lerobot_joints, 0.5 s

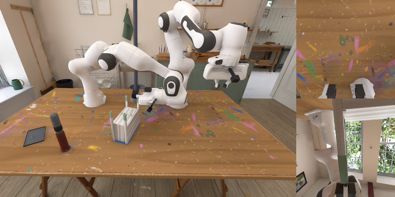R joints 50 59 21 62 -24 147 1, 334 51 217, -29 -95 -9, 95 -30 7, 6. L joints -44 -30 23 146 13 62 -30, 430 491 330, 1 0 -100, 0 -100 0, 27. Camera 1107 109 591, -89 0 -45, -1 100 1
{"right_j1.pos": 49.9, "right_j2.pos": 58.6, "right_j3.pos": 21.0, "right_j4.pos": 62.3, "right_j5.pos": -24.2, "right_j6.pos": 147.2, "right_j7.pos": 0.6, "right_grip.pos": 8, "left_j1.pos": -44.1, "left_j2.pos": -29.6, "left_j3.pos": 22.9, "left_j4.pos": 146.3, "left_j5.pos": 13.0, "left_j6.pos": 61.7, "left_j7.pos": -30.2, "left_grip.pos": 34}

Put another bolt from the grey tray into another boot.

{"right_j1.pos": 54.2, "right_j2.pos": 68.0, "right_j3.pos": 18.5, "right_j4.pos": 50.5, "right_j5.pos": -28.8, "right_j6.pos": 159.2, "right_j7.pos": -4.3, "right_grip.pos": 0, "left_j1.pos": -44.1, "left_j2.pos": -29.6, "left_j3.pos": 22.8, "left_j4.pos": 146.3, "left_j5.pos": 13.1, "left_j6.pos": 61.7, "left_j7.pos": -30.3, "left_grip.pos": 34}
